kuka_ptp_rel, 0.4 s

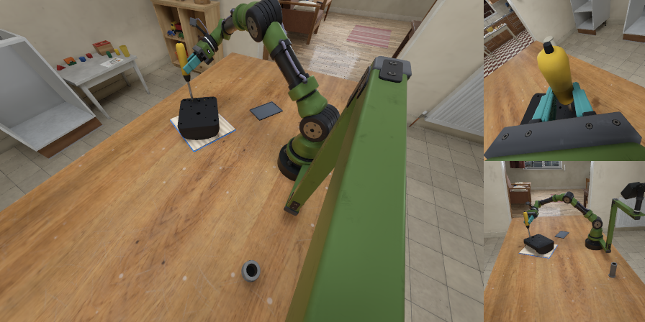R joints 12 46 -26 70 47 105 45, 567 -67 219, 43 77 -47, 81 -56 -18, 33. Camera 16 436 537, 29 -51 -81, -87 -49 0

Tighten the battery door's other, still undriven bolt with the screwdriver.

PTP_REL {A1 -0.12, A2 0.05, A3 0.09, A4 0.52, A5 0.24, A6 -0.38, A7 -0.30}
GRIP(0.5)
